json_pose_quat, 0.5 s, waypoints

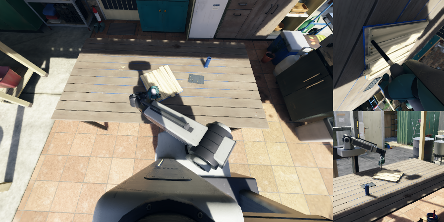R 445 220 133, 15 -97 -18, 85 22 -47, 0, tips 37 65 102, 19 31 74, 5 29 74, -8 26 68, -21 28 64. Base. Camera 9 175 884, 36 1 -93, 3 -100 0
{"arm": {"position": [0.445, 0.220, 0.133], "rotation": [0.366, 0.340, 0.691, -0.523], "gripper": 0.000, "thumb": [0.037, 0.065, 0.102], "index": [0.019, 0.031, 0.074], "middle": [0.005, 0.029, 0.074], "ring": [-0.008, 0.026, 0.068], "little": [-0.021, 0.028, 0.064]}, "base": [0.000, 0.000, 0.000]}

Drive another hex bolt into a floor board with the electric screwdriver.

{"arm": {"position": [0.445, 0.219, 0.133], "rotation": [0.367, 0.348, 0.689, -0.519], "thumb": [0.034, 0.070, 0.099], "index": [0.019, 0.030, 0.071], "middle": [0.005, 0.028, 0.074], "ring": [-0.008, 0.027, 0.053], "little": [-0.018, 0.028, 0.055]}}
